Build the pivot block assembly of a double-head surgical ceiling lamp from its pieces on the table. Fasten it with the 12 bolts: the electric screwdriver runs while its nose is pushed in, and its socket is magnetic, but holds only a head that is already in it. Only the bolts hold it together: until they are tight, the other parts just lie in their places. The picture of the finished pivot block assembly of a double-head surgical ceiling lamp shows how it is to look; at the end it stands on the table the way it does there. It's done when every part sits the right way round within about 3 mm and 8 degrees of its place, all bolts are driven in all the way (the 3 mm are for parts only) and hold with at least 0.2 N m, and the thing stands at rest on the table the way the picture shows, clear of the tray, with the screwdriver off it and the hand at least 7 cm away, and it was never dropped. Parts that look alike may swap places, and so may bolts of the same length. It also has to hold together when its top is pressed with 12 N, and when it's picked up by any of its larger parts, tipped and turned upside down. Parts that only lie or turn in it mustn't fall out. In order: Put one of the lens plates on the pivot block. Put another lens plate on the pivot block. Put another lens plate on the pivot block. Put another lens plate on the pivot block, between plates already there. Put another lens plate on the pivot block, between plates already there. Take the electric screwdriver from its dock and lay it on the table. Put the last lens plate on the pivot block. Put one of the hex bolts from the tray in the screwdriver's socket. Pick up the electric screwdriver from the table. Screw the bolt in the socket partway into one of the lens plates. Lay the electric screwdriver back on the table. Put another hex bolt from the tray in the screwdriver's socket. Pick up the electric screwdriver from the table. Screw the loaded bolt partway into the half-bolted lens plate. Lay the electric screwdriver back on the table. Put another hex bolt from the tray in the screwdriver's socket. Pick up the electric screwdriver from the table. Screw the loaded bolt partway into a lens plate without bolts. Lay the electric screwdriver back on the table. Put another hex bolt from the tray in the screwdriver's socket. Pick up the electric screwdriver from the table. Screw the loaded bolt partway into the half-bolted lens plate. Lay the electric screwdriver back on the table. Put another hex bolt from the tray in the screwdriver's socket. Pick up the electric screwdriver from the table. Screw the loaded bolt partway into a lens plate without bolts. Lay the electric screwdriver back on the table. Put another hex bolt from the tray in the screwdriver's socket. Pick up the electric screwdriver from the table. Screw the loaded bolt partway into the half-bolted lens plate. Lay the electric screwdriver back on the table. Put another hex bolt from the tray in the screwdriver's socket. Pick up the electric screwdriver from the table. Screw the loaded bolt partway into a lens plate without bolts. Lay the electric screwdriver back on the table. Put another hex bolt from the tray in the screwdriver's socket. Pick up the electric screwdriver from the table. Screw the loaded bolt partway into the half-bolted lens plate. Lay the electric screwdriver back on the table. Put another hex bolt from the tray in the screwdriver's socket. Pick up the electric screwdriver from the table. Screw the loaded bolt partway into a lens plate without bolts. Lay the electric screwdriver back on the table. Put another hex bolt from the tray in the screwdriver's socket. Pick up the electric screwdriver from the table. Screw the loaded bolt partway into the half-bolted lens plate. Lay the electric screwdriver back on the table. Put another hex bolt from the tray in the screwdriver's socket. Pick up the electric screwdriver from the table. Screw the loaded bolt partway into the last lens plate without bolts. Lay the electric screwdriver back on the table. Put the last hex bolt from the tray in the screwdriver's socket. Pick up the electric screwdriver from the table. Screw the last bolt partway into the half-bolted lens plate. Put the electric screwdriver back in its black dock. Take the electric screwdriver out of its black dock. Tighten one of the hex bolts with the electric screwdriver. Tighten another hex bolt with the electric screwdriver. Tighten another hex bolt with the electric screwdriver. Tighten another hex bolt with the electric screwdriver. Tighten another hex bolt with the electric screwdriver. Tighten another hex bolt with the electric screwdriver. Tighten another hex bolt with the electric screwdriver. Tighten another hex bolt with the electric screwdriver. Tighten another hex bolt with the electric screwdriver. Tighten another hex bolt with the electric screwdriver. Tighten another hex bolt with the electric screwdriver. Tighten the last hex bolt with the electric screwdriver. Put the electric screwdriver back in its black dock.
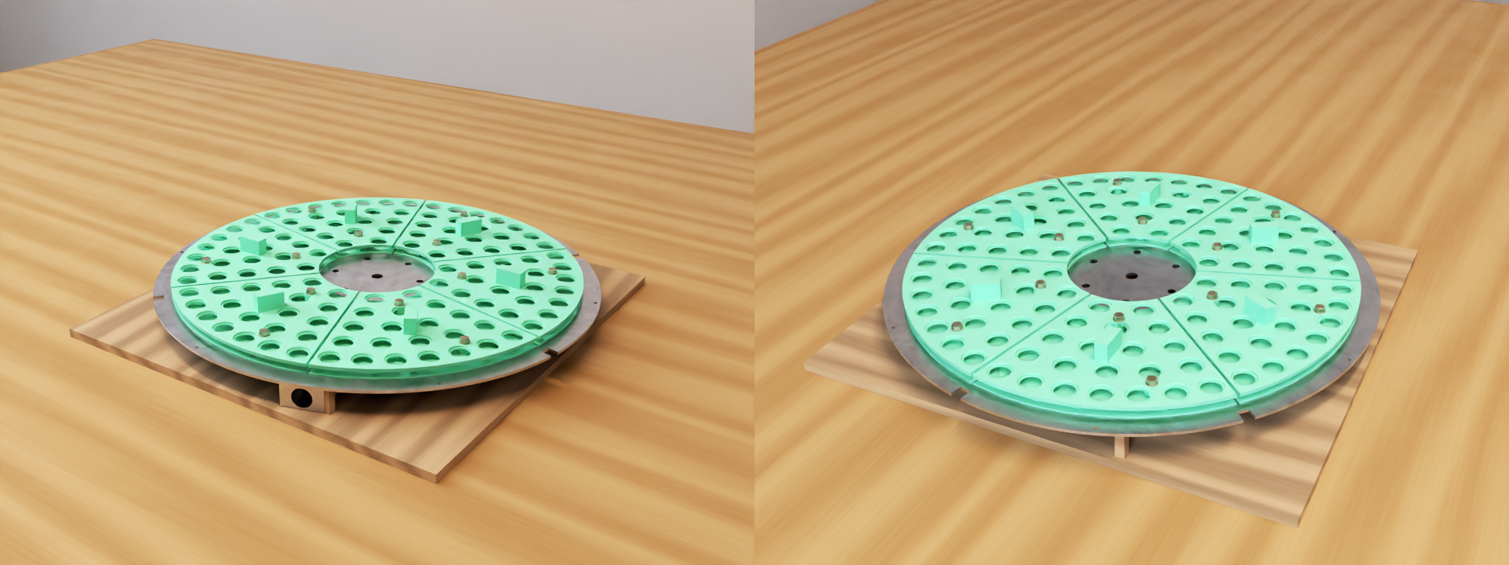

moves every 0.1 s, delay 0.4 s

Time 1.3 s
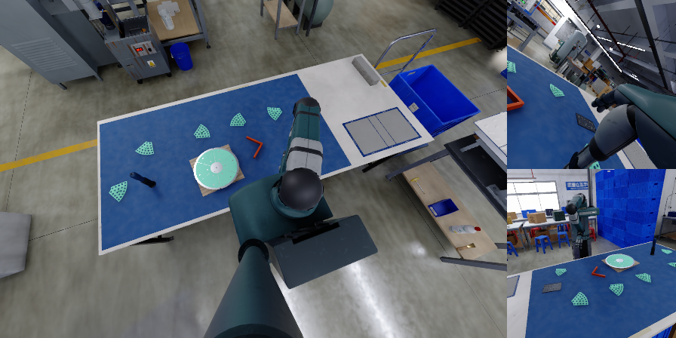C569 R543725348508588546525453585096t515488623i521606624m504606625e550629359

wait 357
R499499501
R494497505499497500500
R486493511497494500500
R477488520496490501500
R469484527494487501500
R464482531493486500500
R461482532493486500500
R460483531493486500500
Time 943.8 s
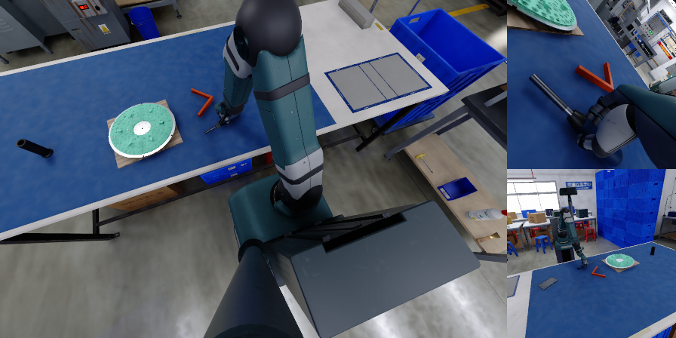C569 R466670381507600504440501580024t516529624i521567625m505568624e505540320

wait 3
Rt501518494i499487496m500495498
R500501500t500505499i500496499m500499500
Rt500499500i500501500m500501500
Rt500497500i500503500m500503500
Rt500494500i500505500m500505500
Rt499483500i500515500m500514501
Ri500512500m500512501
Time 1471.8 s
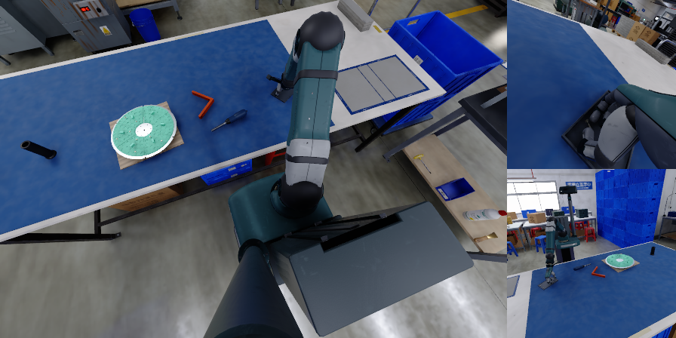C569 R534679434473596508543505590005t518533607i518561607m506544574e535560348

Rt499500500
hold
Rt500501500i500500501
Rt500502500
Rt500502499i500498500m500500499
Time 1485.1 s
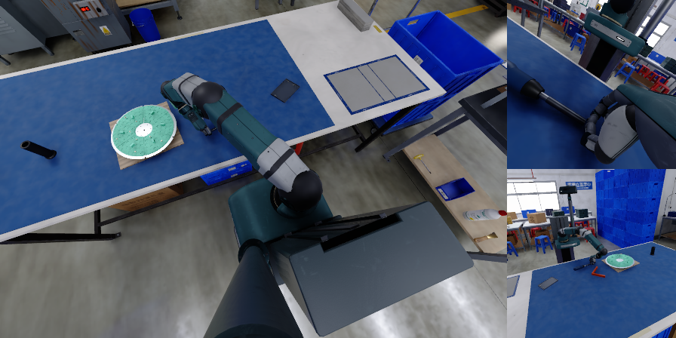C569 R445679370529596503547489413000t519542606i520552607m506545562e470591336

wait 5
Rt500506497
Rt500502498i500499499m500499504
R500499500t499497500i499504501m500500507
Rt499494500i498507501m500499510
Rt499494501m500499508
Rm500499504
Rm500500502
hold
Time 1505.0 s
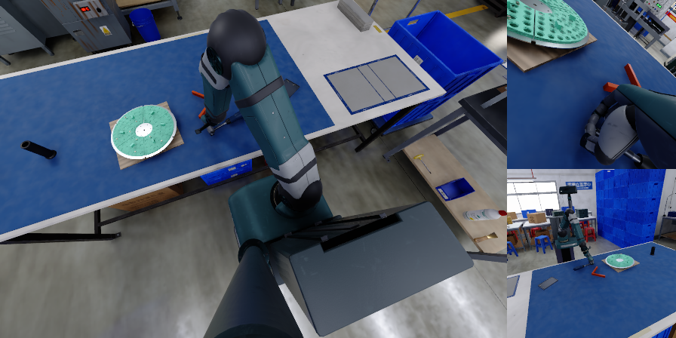C569 R446679370495599487449509586000t519540606i519553607m507545563e493547323

R501500499510499507500
R501501500506499504500
R501500501
R501500501499500499500
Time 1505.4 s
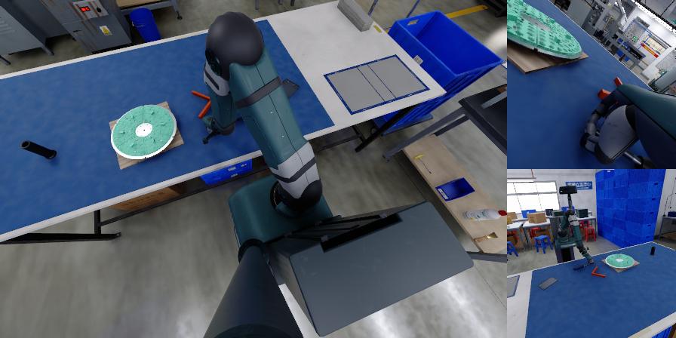C569 R446679370481598507447484583000t519540606i519553607m507545563e492548324

R501499500497501498500
R501499500497501498500
R499499499498500499500
R497500498t500506497
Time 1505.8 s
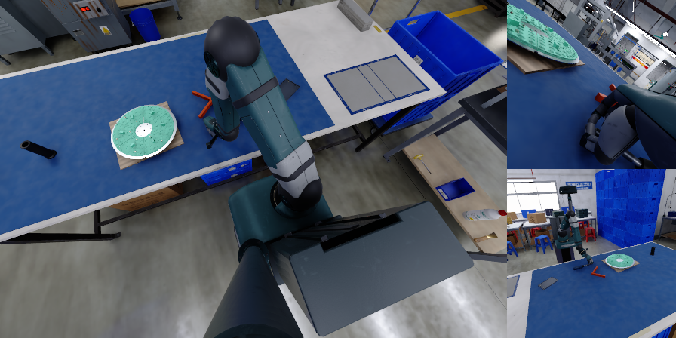C569 R446679371477596514447475581000t519540606i519553607m507545563e491551325

R497500498
R497500498
R497500498500500501500
hold
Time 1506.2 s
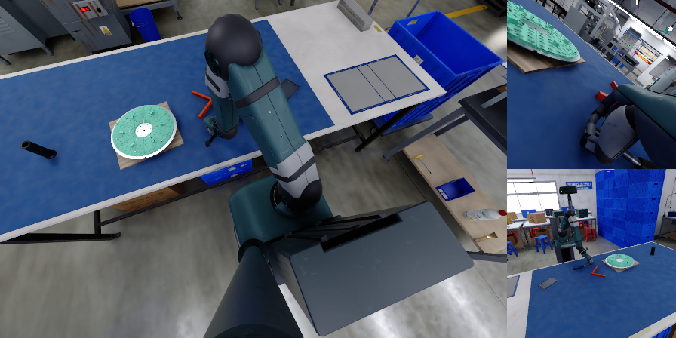C569 R446679370479597511447479582000t518540606i519553607m507545563e491549325

R499500499500500500500
hold
hold
hold
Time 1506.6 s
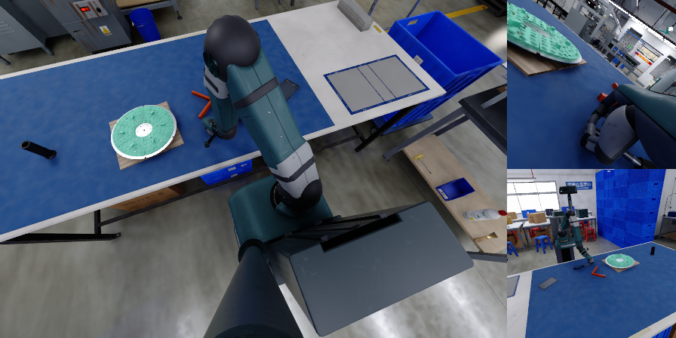C569 R445679370478597510447479582000t518540606i519553607m507545563e491550324

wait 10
Rt500504498i501497498
Rt500501500i500499500
Rt500498500i500502500
Rt500496500i499504500
R500500501
Rm500499504
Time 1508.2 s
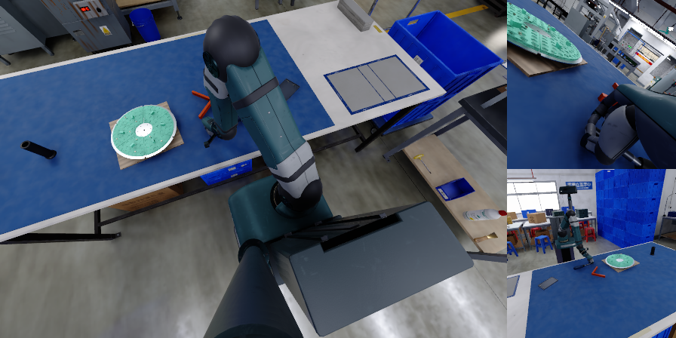C569 R445679369478597510447479582000t518540606i519553607m507545563e490550324

R500500500i500502500m500499506
Ri500501500
Rt500499500i500501500
Rm500498504
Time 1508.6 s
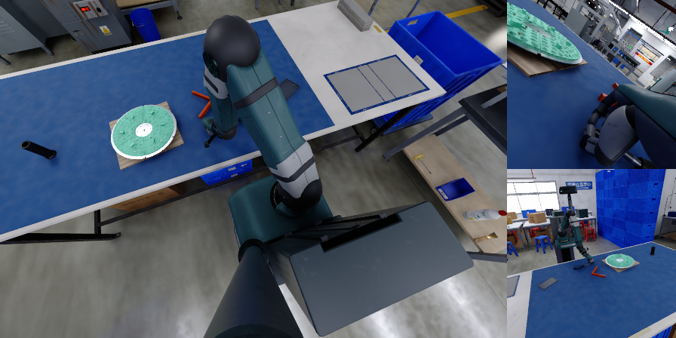C569 R445679370478597510447479582000t518537606i519556608m507545563e490550324

R499500500m500499504
R498500499500499500500m500499504
R497500498
R496499497500499500500m500501502
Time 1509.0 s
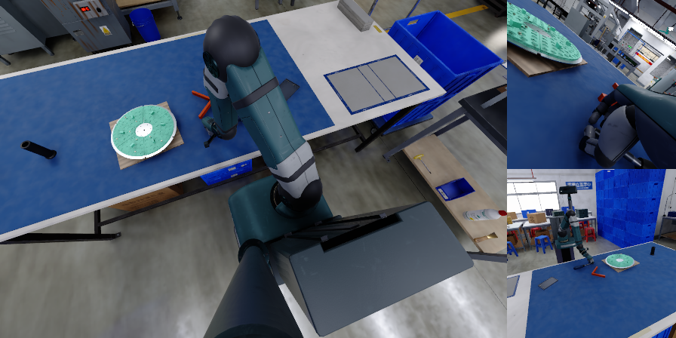C569 R445679370478597510447479582000t518536606i518558608m507544568e490550324

R495496496500499500500
R495491496500499500500
R496487497500499500500
R497483499
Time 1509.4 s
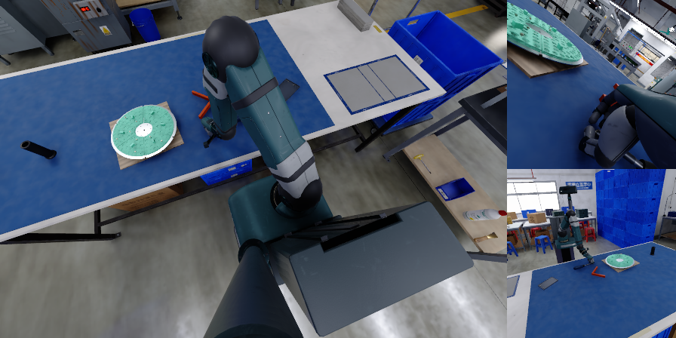C569 R444679369478597510446479582000t518536606i518559608m507542573e490550324

R499485499
hold
R500498500
hold
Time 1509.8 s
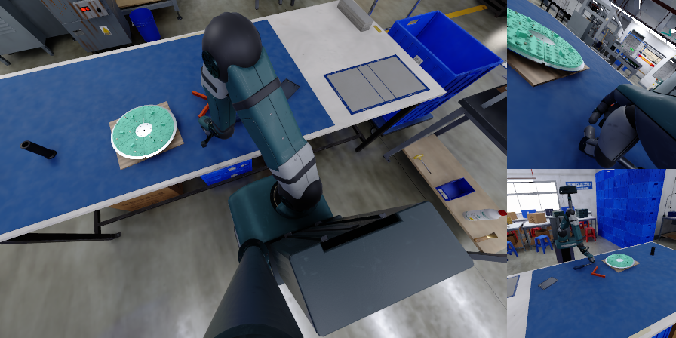C569 R442675368478597510445479581000t518536606i518559608m507543574e491547321

hold
hold
hold
hold
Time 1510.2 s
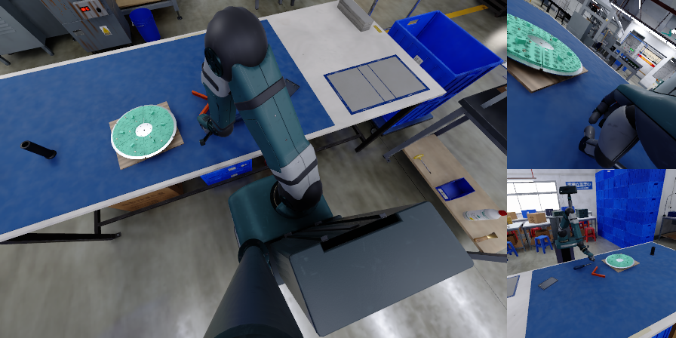C569 R442672368478597509445479581000t518536606i518559608m507543574e493545319

Rt500497504i499503503m499500503
Rt500485514i497517515m499504521
Rt501468519i499534518m497525543
Rt500459513i503541511m497549546
Rt498469505i504529502m498558530
Rt497482499i504514499
Rt498492498i502505499m501521501
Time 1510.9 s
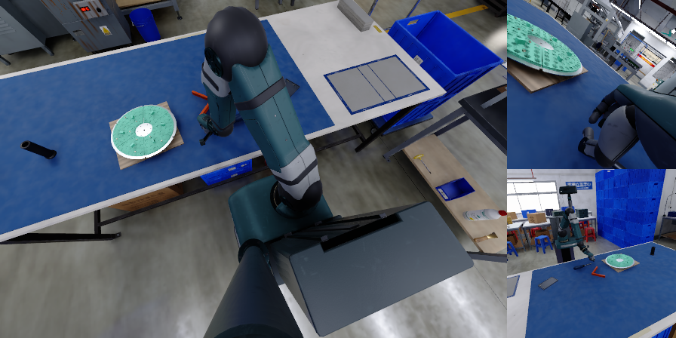C569 R442672368478597509445479581006t518532611i517563613m506543579e493545319

Rt499496499
hold
R500496500t500515501i500489500m500488500
R501487500t500516501m500489500
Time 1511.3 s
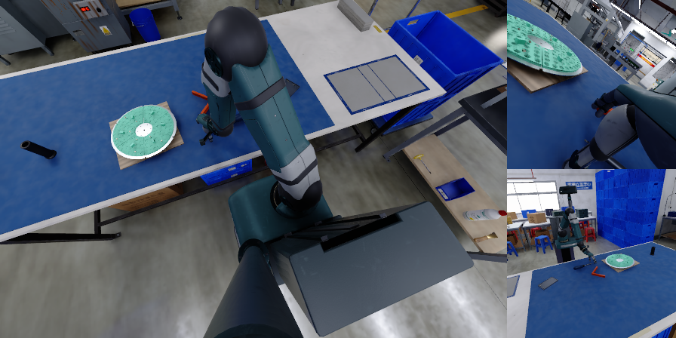C569 R442672368478597509445479581096t516491624i520605624m503602625e493545319

R508481504500501498500t500514501i500489500m500489500
R519478509499502495500t500511500i501490500m500489500
R529482516498503493500t500506500i501495500m500488500
R537490521497504491500t500505500i500496500m500495500
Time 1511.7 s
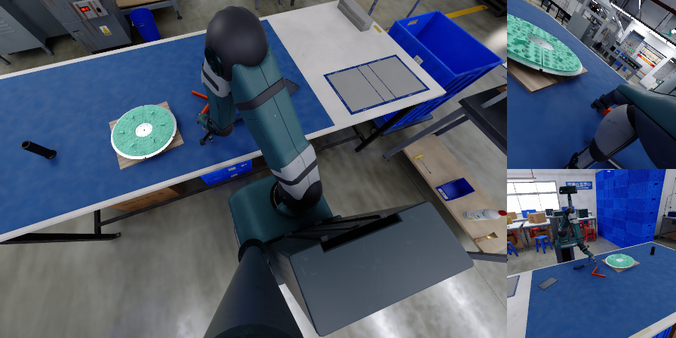C569 R442671368478597509445479581096t515490624i521601626m504604626e493544319

R541496523497505490500i500497500m500496500
R541498523497504490500t500507500i500495500
R538498521497504491500t500516498i500489499m500495499
R533499518496504493500t501526496i499483498m500491498
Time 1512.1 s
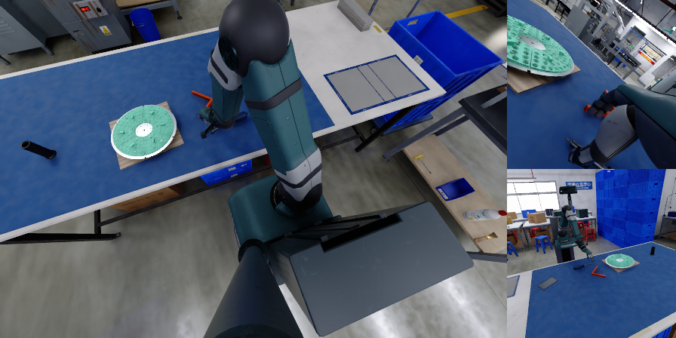C569 R449663371483598509446483582064t516508625i521587626m504588626e501538314

R526499515497503495500t500495500i500502500m500499500
R518499511498502496500m500503501
R511500507t499483502m500505501
hold
